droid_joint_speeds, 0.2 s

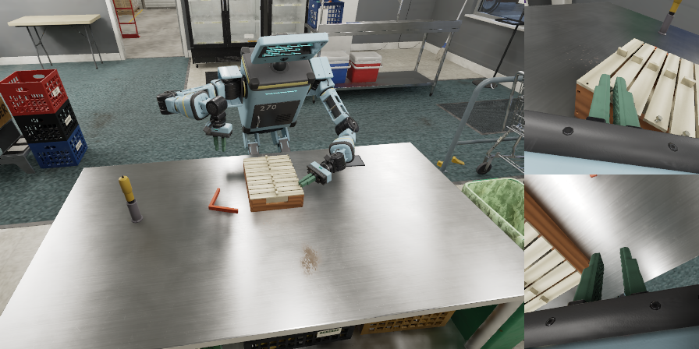R joints 115 76 -73 123 -85 101 -104, 409 -369 940, 1 -1 -100, -49 -87 0, 22. L joints 84 16 -60 66 -59 34 -73, 659 -57 856, 30 -94 -18, -95 -31 0, 6. Torso joints 358. Base. Camera 1619 -505 1681, -77 21 -60, 27 96 0

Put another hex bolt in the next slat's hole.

[0.00, 0.00, 0.00, 0.00, 0.00, 0.00, 0.00, 0.80, -0.02, -0.01, 0.01, -0.02, 0.01, 0.01, -0.03, 1.00, 0.000, 0.000, 0.000, 0.00]
